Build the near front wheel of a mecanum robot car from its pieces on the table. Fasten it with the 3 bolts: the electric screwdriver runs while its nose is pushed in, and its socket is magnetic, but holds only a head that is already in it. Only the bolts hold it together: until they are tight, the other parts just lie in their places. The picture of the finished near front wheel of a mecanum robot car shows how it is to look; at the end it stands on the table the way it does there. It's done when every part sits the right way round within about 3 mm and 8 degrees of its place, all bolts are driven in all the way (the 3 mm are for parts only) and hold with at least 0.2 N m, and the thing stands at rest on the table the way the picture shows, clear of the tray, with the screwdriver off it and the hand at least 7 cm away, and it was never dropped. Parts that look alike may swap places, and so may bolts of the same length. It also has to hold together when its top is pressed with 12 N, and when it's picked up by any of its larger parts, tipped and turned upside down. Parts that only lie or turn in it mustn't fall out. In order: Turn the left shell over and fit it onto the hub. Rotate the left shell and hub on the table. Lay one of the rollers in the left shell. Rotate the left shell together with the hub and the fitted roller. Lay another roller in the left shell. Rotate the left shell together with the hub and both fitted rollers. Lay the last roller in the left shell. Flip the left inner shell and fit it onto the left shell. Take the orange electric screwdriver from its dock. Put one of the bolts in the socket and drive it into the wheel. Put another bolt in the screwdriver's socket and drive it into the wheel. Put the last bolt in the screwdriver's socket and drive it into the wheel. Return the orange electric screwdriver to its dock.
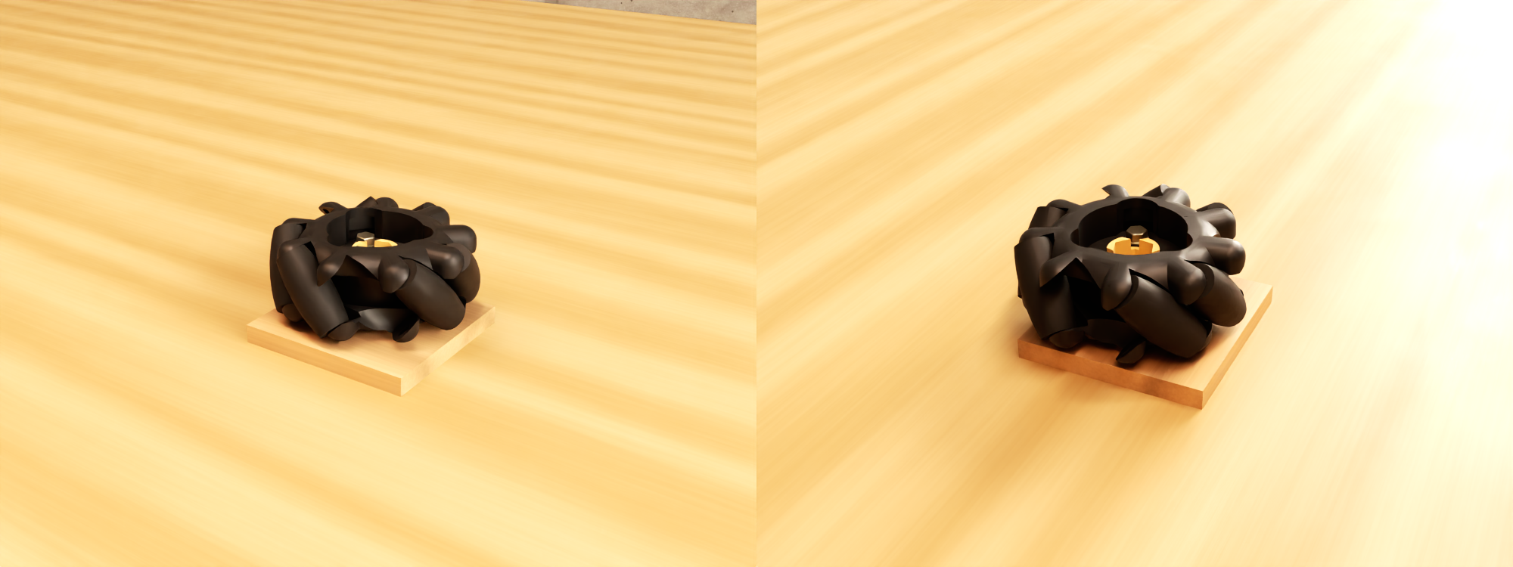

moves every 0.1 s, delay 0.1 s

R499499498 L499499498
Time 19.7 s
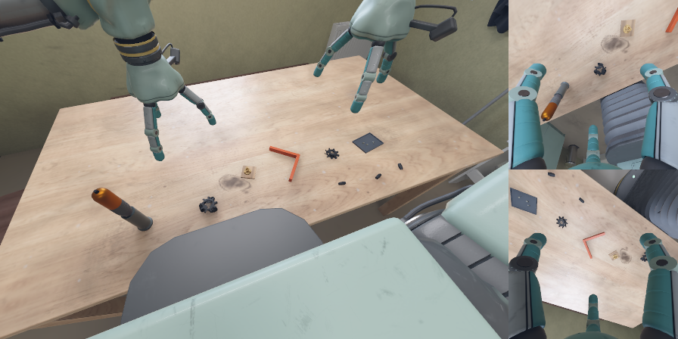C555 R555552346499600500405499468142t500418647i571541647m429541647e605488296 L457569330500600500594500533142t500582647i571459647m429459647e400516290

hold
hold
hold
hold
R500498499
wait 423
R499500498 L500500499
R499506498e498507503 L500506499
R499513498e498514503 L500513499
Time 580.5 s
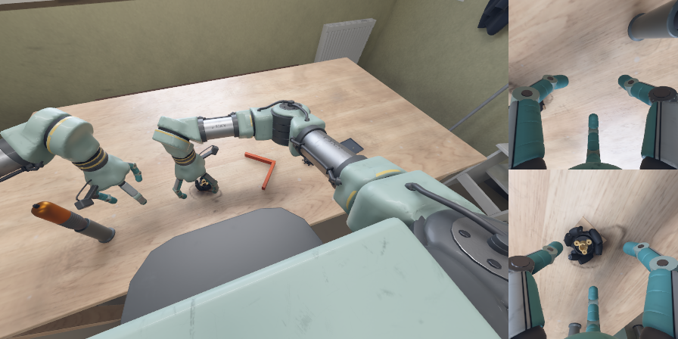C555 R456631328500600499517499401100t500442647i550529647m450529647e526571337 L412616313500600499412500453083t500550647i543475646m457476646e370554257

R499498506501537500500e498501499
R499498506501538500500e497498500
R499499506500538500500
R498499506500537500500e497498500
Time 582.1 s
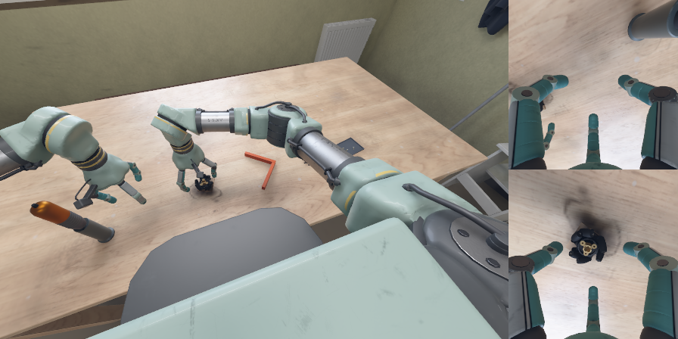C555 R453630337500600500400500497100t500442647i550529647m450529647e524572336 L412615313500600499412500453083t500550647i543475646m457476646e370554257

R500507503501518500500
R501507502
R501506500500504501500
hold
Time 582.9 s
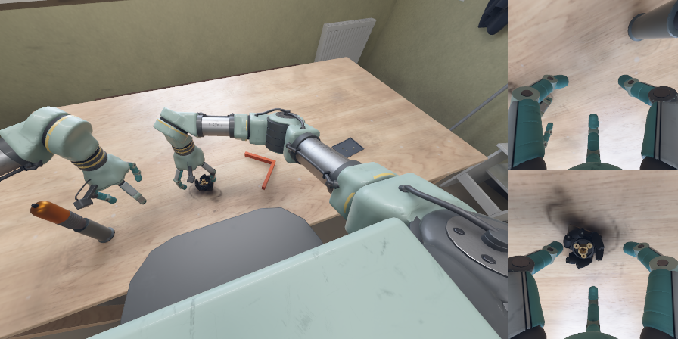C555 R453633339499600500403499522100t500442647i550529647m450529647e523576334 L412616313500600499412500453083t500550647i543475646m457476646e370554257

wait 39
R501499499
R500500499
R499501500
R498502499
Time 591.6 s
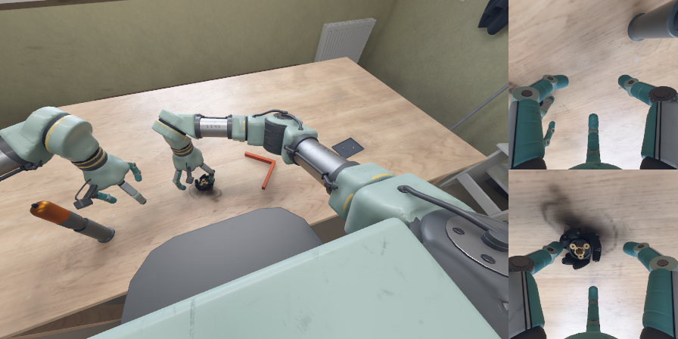C555 R451634339500600500403500522100t500442647i550529647m450529647e522577334 L412616313500600499412500453083t500550647i543475646m457476646e370554257

R503496502
R503496502
hold
hold
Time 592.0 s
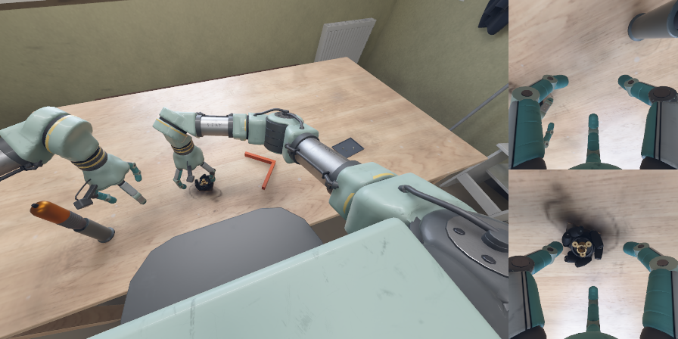C555 R452633340500600500403500522100t500442647i550529647m450529647e522576334 L412616313500600499412500453083t500550647i543475646m457476646e370554257

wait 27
R501499499
R499500498
R499501497
R499502497
R500501497
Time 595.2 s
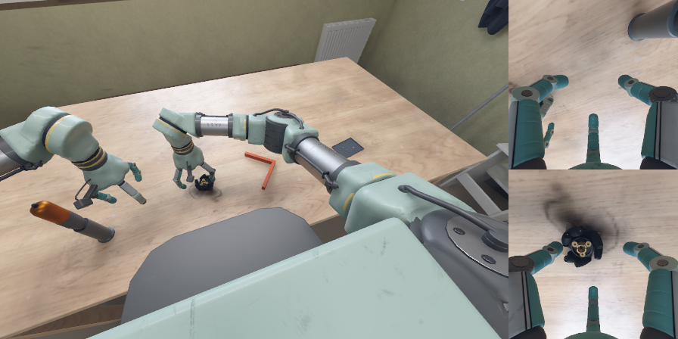C555 R452634339500600500403500522100t500442647i550529647m450529647e522576334 L412616313500600499412500453083t500550647i543475646m457476646e370554257

hold
hold
R503497500
hold
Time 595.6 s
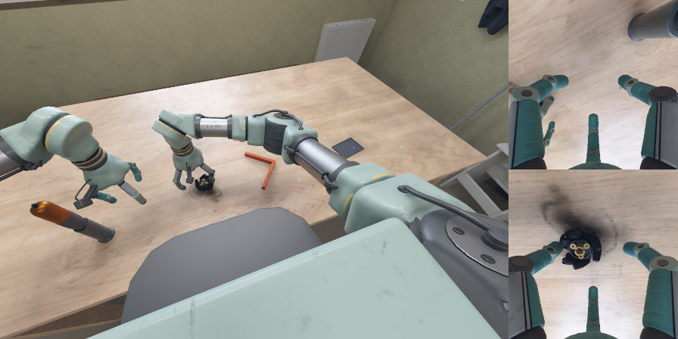C555 R451634339500600500403500522100t500442647i550529647m450529647e522576334 L412616313500600499412500453083t500550647i543475646m457476646e370554257

R504496502
R503496502
hold
hold
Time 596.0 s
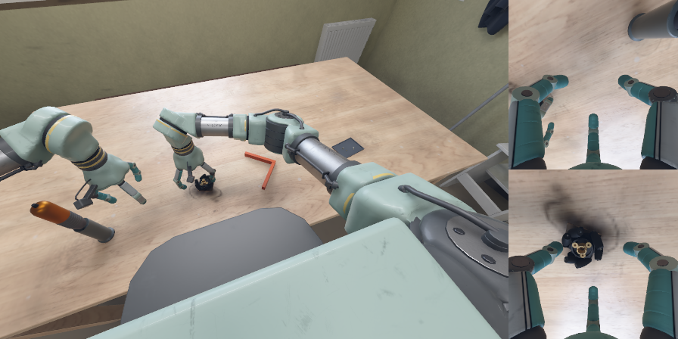C555 R452633339500600500403500522100t500442647i550529647m450529647e523576334 L412616313500600499412500453083t500550647i543475646m457476646e370554257

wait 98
R501498499
R501495499
R501491499
R501485499
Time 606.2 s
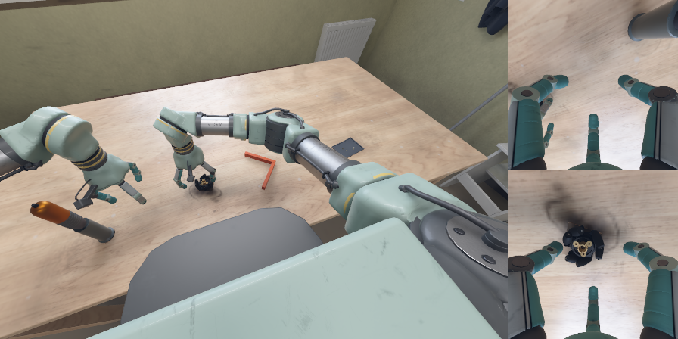C555 R452633340500600500403500522100t500442647i550529647m450529647e523576334 L412616313500600499412500453083t500550647i543475646m457476646e370554257

R504481500500499500500t500508500i495497500m504497500
R512479502500495500500t500514500i490494500m510494500
R524479504500490500500
R540482508500483500500t500507500i490494500m510494500
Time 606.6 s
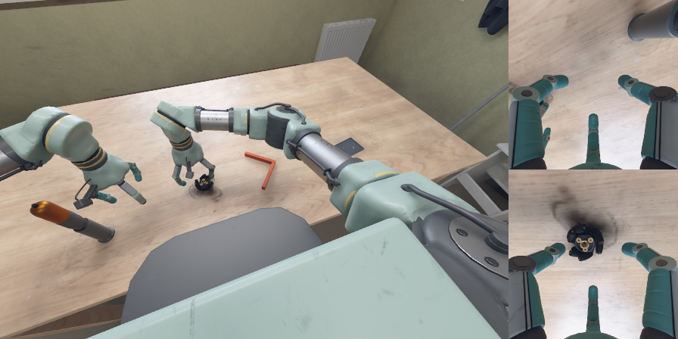C555 R453628340500600500402500521090t500449647i546527647m453527647e524572336 L412616313500600499412500453083t500550647i543475646m457476646e370554257

R554484511500478500500t500510500i490494500m510494500
R563486513500474500500t500511500i490494500m511494500
R567488514500472500500t500511500i490494500m510494500
R569489515500471500500t500505499i492495498m508496498
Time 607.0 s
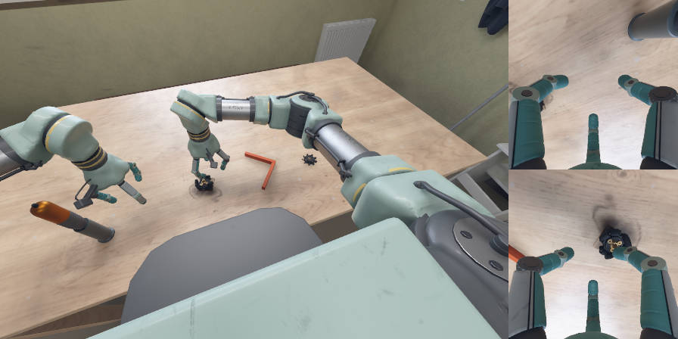C555 R468623343499600501400499499063t500461647i534520647m465520647e539568341 L412616313500600499412500453083t500550647i543475646m457476646e370554257

R569492515500471500500t500514495i481489493m519489493
R569493515500471500500t500522492i473484487m527484487
R569495515499471499500t500518494i479488491m521488491
R569497515499471499500t500491504i512507505m489507505
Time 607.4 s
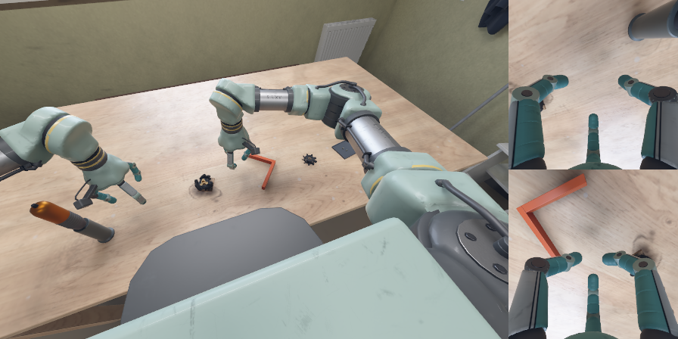C555 R490620349499600501406499466025t500477643i516509641m483509642e561563343 L412616313500600499412500453083t500550647i543475646m457476646e369554257

R568499515500470499500
R568502514500470500500i519511508
R568504514500470500500
R568506514500471500500
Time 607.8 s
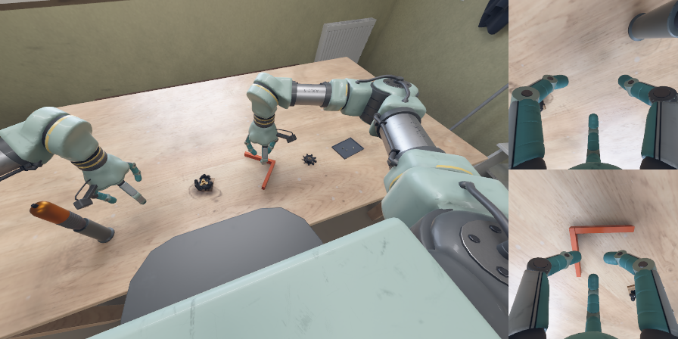C555 R513620354499600500423499436043t500470647i525514646m475515646e582558340 L412616313500600499412500453083t500550647i543475646m457476646e369554257

R568507515500471500500
R568509515500471499500
R567511514500471499500
R565512514500472500500
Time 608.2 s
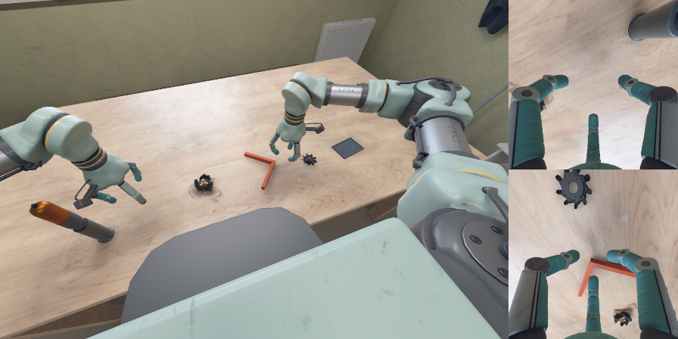C555 R535623359499600499448499414048t500468647i527516646m473516646e600555332 L412615313500600499412500453083t500550647i543475646m457476646e369554257

R559512512500474500500
R547509510501479500500
R533506506501485500500
R518502503
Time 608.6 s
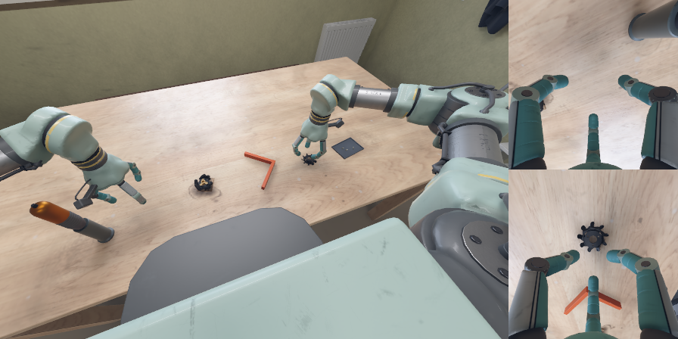C555 R555627364499600499476499403048t500468647i527516646m473516646e612554323 L412615313500600499412500453083t500550647i543475646m457476646e369554257

R508500501500496499500
hold
hold
hold
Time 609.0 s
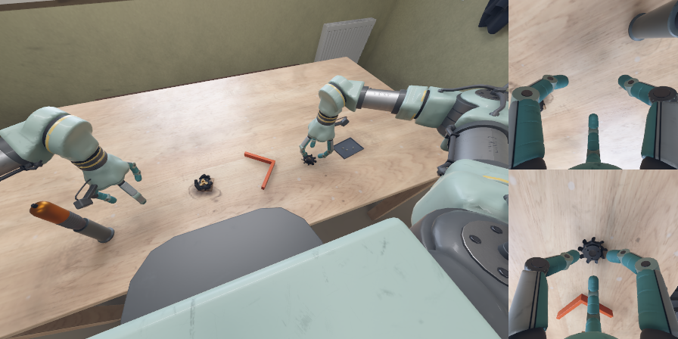C555 R560628365500600499484499401048t500468647i527516646m473516646e614554322 L412615313500600499412500453083t500550647i543475646m457476646e369554257

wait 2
Rt500496501i504502501m496502501
Rt500482504i516509504m484509504
Rt500467504i530517504m470517504
Rt500457499i534520500m466519500
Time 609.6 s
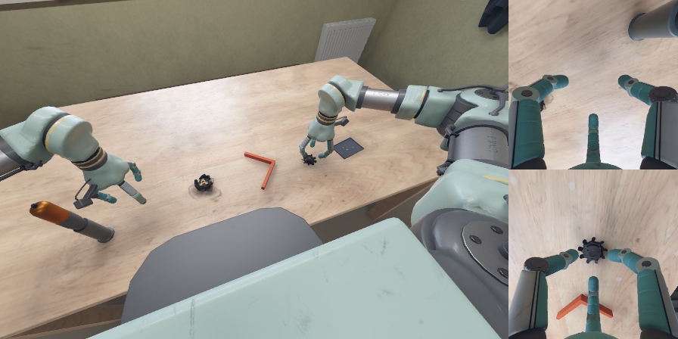C555 R560628365500600499484499401057t500463648i531518648m469518648e614554322 L412615313500600499412500453083t500550647i543475646m457476646e369554257

Rt500466496i530518496m470517496
hold
hold
hold
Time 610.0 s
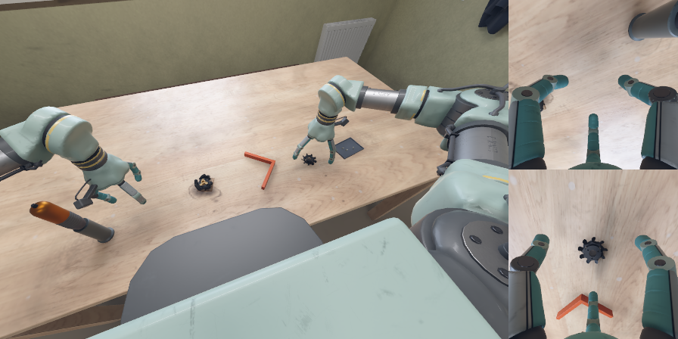C555 R560628365500600499484499401142t500420647i568539648m432539648e614554322 L412615313500600499412500453083t500550647i543475646m457476646e369554257

hold
hold
Rt500510500i493496500m507496500
Rt500512500i490494500m510494500
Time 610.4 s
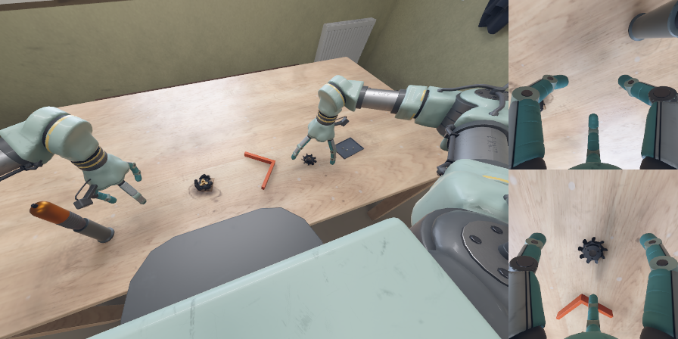C555 R560628365500600499484499401142t500418647i571541647m429541647e614554322 L412615313500600499412500453083t500550647i543475646m457476646e369554257

R500499499t500511500i490494500m510494500
Rt500508499i491495499m509495499
Rt500506500i491494500m509495500
Rt500505500i490494500m510494500
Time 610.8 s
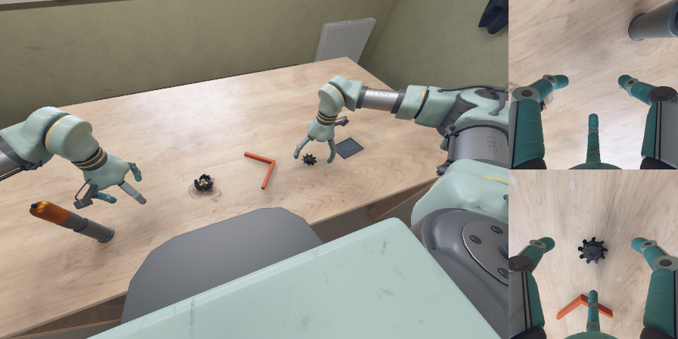C555 R560628365500600499484499401121t500431647i559534647m441534647e614554322 L412615313500600499412500453083t500550647i543475646m457476646e369554257

Rt500506500i490494500m510494500
Rt500507500i490494500m510494500
Rt500508500i490494500m510494500
Rt500508500i490494499m510494499
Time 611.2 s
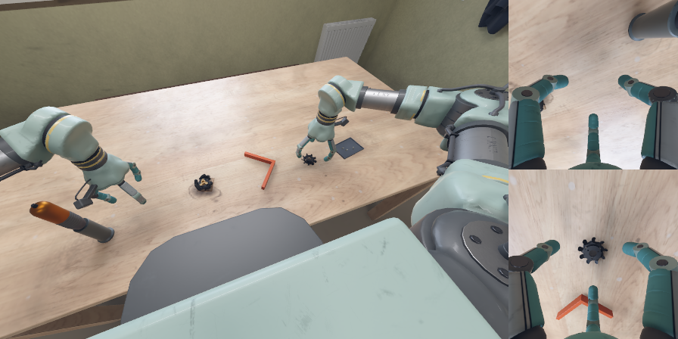C555 R560628365500600499484499401098t500439647i547527647m453527647e614554322 L412615313500600499412500453083t500550647i543475646m457476646e369554257

Rt500508500i490494495m510494495
Rt500509500i490494491m510494491
Rt500509500i489494487m511494487
Rt500511496i496498494m504498494
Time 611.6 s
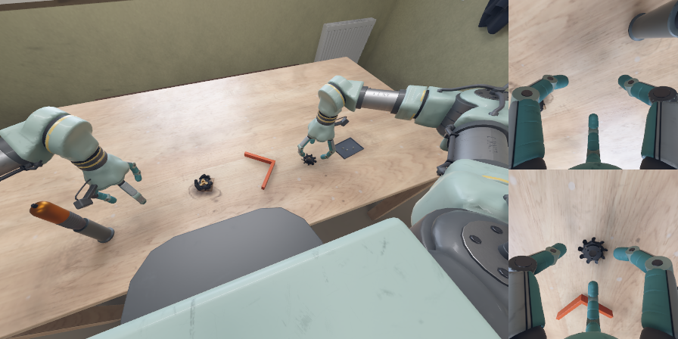C555 R560628365500600499484499401072t500448647i535520642m465520642e614554322 L412615313500600499412500453083t500550647i543475646m457476646e369554257

Rt500512491i496498494m504498494
Rt500512489
Rt500510492i498499499m502499499
Rt500510498i490494495m510494495
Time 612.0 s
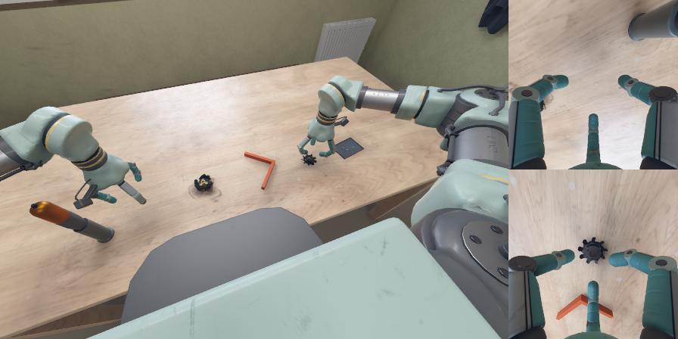C555 R560628365500600499484499401052t500463639i528516633m472516633e614554322 L412615313500600499412500453083t500550647i543475646m457476646e369554257

Rt500512499i483490490m517490490
Rt500513495i482489488m518490488
Rt500494499i508504503m492504503
R500499499t500491498
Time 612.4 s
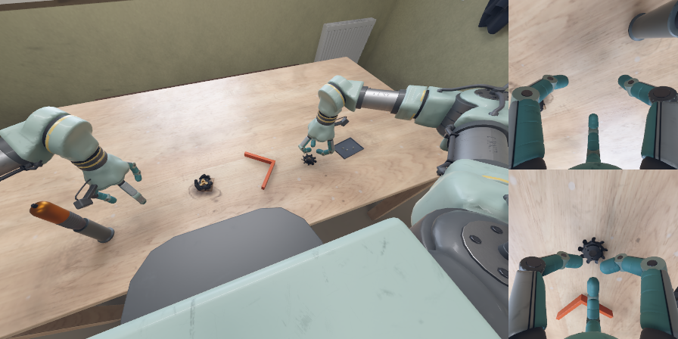C555 R560628365500600499484499401021t500477635i514508625m486508625e614554322 L412615313500600499412500453083t500550647i543475646m457476646e369554257

R500500499i515509508
R500501499m493504503
R500501499
R500501499
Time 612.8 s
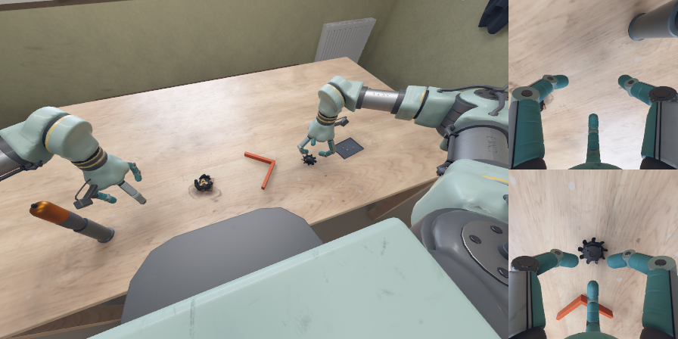C555 R560628365500600499484499401047t500468633i527515632m473515632e614554322 L412615313500600499412500453083t500550647i543475646m457476646e369554257

R500501499
R500501499
R500501499
R500501499
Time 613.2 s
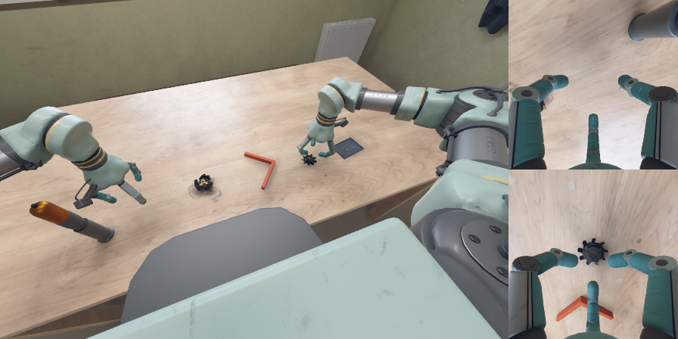C555 R560629365500600499484499401048t500468633i528516632m472515633e614554322 L412615313500600499412500453083t500550647i543475646m457476646e369554257

R500501499
R500501499
R500503499
R500506498
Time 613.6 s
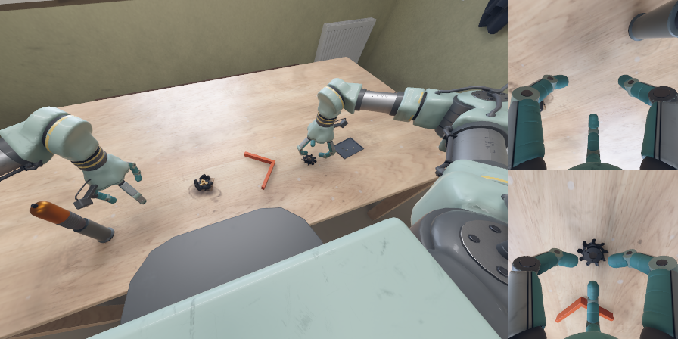C555 R560630365500600499484499401048t500468633i528516632m472515633e614555322 L412615313500600499412500453083t500550647i543475646m457476646e369554257

R500511498
R500516499
R500518499
R500516499
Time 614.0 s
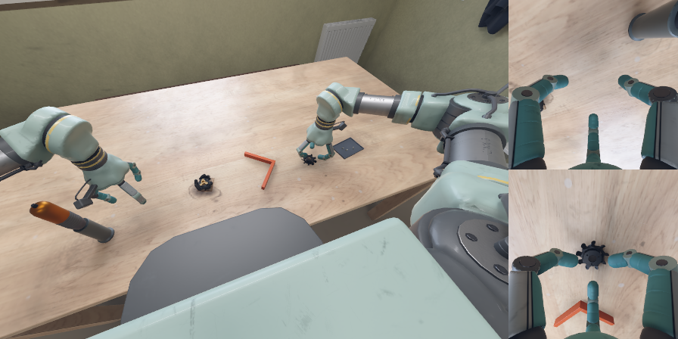C555 R560633365500600499484499401048t500468633i528516632m472515633e613556322 L412615313500600499412500453083t500550647i543475646m457476646e369554257

R499510499
R499505499
hold
R500499499
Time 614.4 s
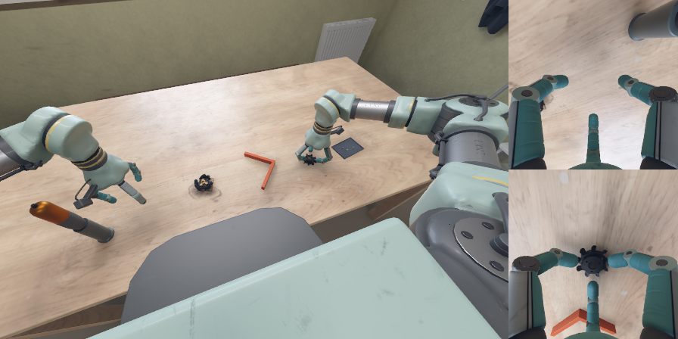C555 R560638365500600499484499401048t500468633i528516632m472515633e612559322 L412615313500600499412500453083t500550647i543475646m457476646e369554257

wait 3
Lt500502501i502499501m498499501
Lt500510502i509495502m492495502
Lt500520502i518489502m482489502
Lt500524501i521488501m477486500
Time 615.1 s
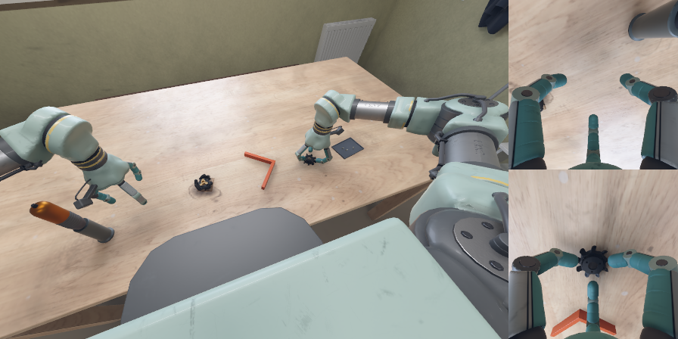C555 R560638365500600499484499401048t500468633i528516632m472515633e612559322 L412615313500600499412500453094t500556648i548473648m452473648e369554257

Lt500520499i520488498m480488498
Lt500512498m488493498
Lt500508498
hold
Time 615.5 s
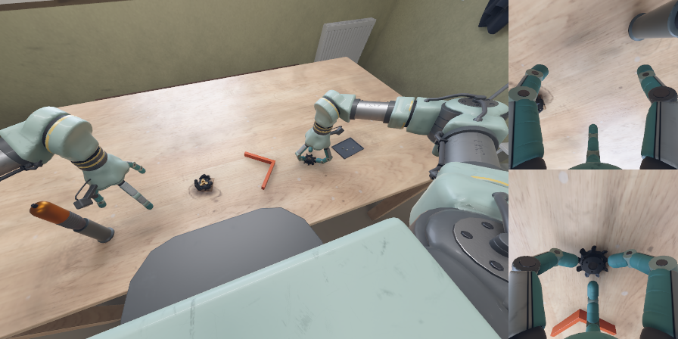C555 R560638365500600499484499401048t500468633i528516632m472515633e613559322 L412615313500600499412500453142t500579648i570460647m430459647e369554257

Lt500502499i501500500
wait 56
R500499499
R500501499
R500504499
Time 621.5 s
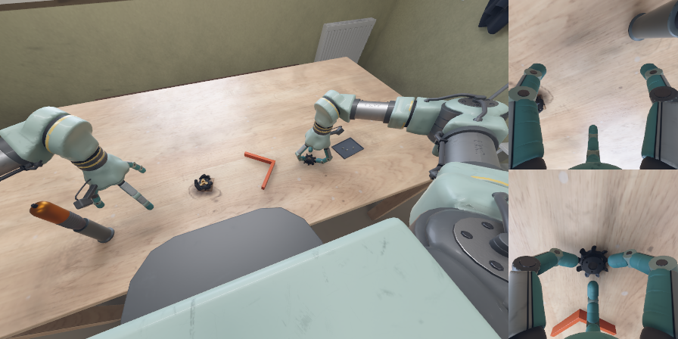C555 R560638365500600499484499401048t500468633i528516632m472515633e613559322 L412615313500600499412500453142t500582646i571459646m429459647e369554257

R499505499
R499506499
R499506499
R500506499
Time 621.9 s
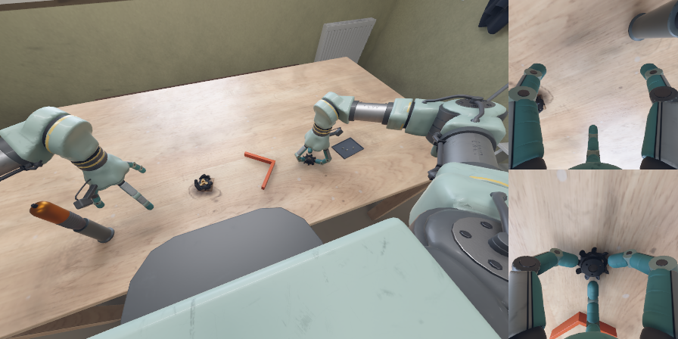C555 R560640365500600499484499401048t500468633i528516632m472515633e612560323 L412615313500600499412500453142t500582646i571459646m429459647e369554257

R500506499
R500505499
R500504499
R500503499
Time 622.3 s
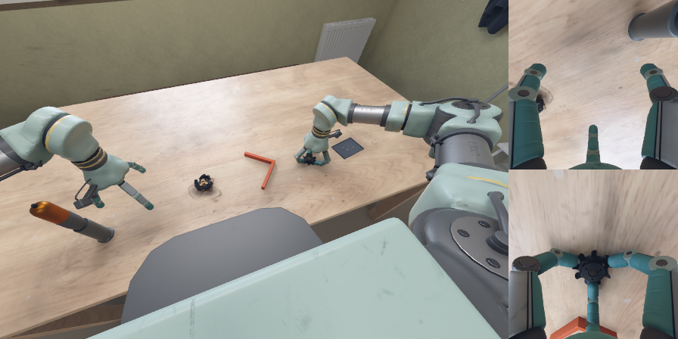C555 R560642365500600499484499401048t500468633i527516632m472515633e612561323 L412615313500600499412500453142t500582646i571459646m429459647e369554257

R500498499
hold
hold
hold
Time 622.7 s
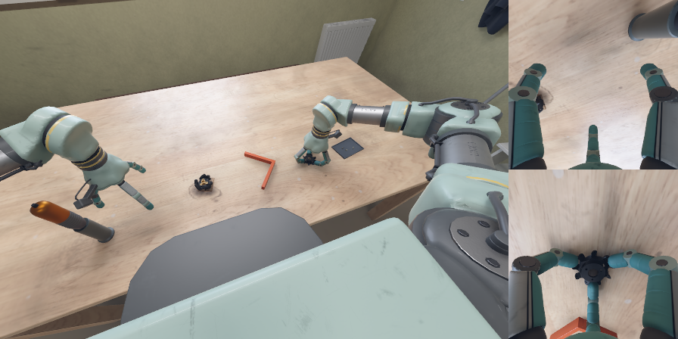C555 R560643365500600499484499401048t500468633i528516632m472516633e612561323 L412615313500600499412500453142t500582646i571459646m429459647e369554257

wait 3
Rt500501500i499499500m501499500
R500499498t500510500i491495500m509495500
Rt500511500i490494500m510494500
R500500498t500510500i501500500m511494500
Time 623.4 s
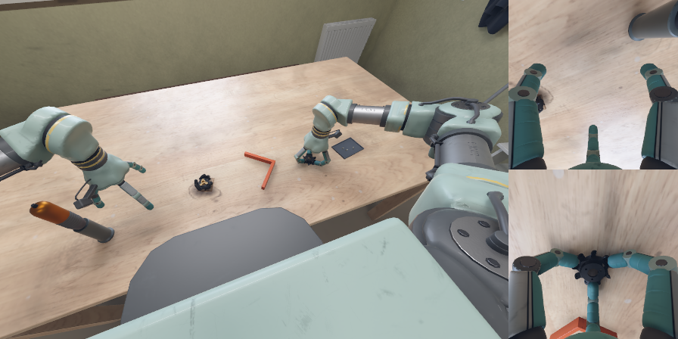C555 R560642365500600499484499401044t500470633i526515633m474515633e612561323 L412615313500600499412500453142t500582646i571459646m429459647e369554257

Rt500502498i499499498m502499498
R500501498t500504496i496497496m504497496
Ri494496496
R500499499500500500500
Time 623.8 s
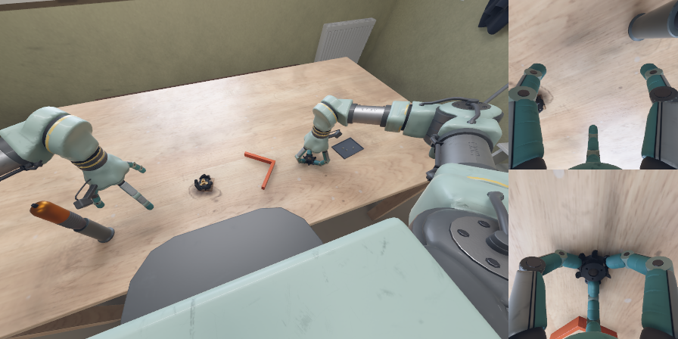C555 R560642365500600499484499401040t500473634i524515633m477514633e612561323 L412615313500600499412500453142t500582646i571459646m429459647e369554257

Ri496497498
R500499499
hold
Ri496496498
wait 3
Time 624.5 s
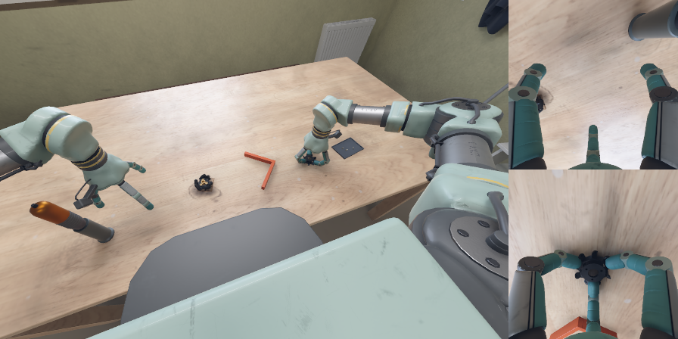C555 R560643365500600499484499401039t500473633i524514632m477514632e612561323 L412615313500600499412500453142t500582646i571459646m429459647e369554257

Re499508499
Rm503497499
hold
hold
hold
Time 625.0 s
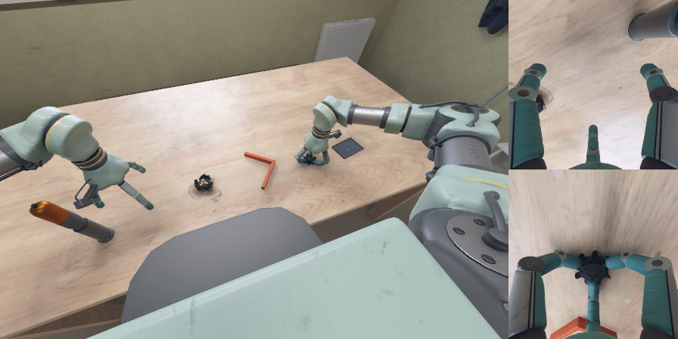C555 R560643365499600499484499401039t500473633i524514632m477514632e612562322 L412615313500600499412500453142t500582646i571459646m429459647e369554257

hold
hold
hold
hold
hold
hold
Rm502497499
hold
hold
hold
Ri497495498
hold
hold
hold
hold
hold
hold
hold
hold
hold
Rm501497500
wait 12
Rt500505497
hold
hold
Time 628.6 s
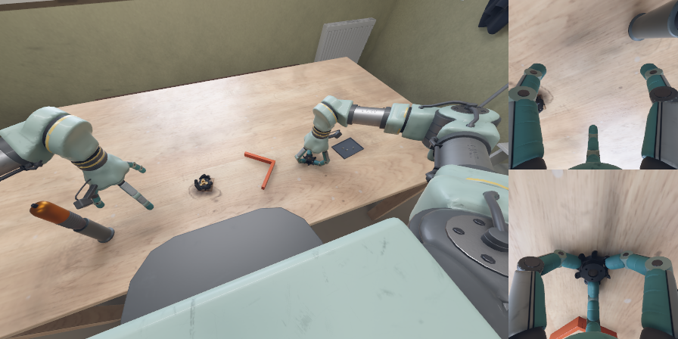C555 R560642365499600499484499401039t500473633i524514632m477514632e612563322 L412615313500600499412500453142t500582646i571459646m429459647e369554257

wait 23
Le501490503
Le501481504
Le501474505
Le502473505
